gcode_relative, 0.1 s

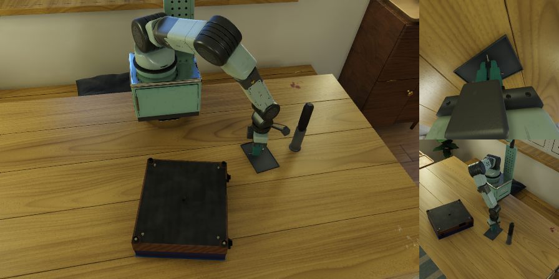R 289 309 24, 0 0 -100, -97 25 0, 10. Camera 1063 -76 973, -66 17 -73, 20 98 5

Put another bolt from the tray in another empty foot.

G91 G1 X0.7 Y-0.4 Z-2.0
